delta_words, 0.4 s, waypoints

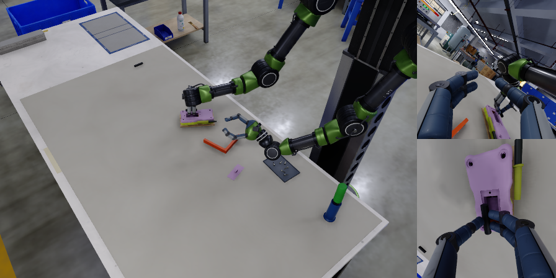R -88 1153 1302, -6 95 31, 4 31 -95, 7, tips 0 -13 145, 12 11 146, -12 12 146. L 81 1046 1075, -97 -22 7, 18 -56 81, 30, tips 0 24 146, 12 -23 147, -12 -23 147. Base. Camera 1995, 0 73 69, 100 0 0

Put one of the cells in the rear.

R right 4 down 18 away 4 tipaway 1 ccw 1 tipright 1 close 7t500508497i500493497m500494498 L right 0t500500500i500500500m500500500 B500500500
